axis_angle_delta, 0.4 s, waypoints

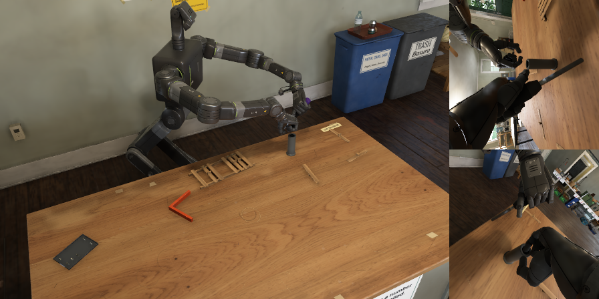R 594 -137 890, 0 0 -100, 66 75 0, 4, tips 18 34 106, 18 60 108, 7 44 74, -10 40 66, -21 39 59. L 678 5 912, 68 -17 -71, 19 98 -6, 0, tips 64 -96 79, 21 -30 75, 5 -27 64, -11 -25 60, -29 -45 74. Base. Camera 804 -1760 2001, -25 76 -59, 96 28 -5

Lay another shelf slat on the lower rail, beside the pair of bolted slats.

right position: -0.1 0.0 0.0; gripper: 0.4; thumb: 0.0 0.0 0.0; index: 0.0 0.0 0.0; middle: 0.0 0.0 0.0; ring: 0.0 0.0 0.0; little: 0.0 0.0 0.0
left position: -0.1 0.0 0.1; rotation: 0.32 0.94 0.06 0.2; thumb: 0.0 0.0 0.1; index: 0.0 0.0 -0.3; middle: 0.0 -0.2 -0.2; ring: 0.0 -0.1 -0.3; little: 0.0 0.0 0.0
base: 8.2 8.9 -0.2
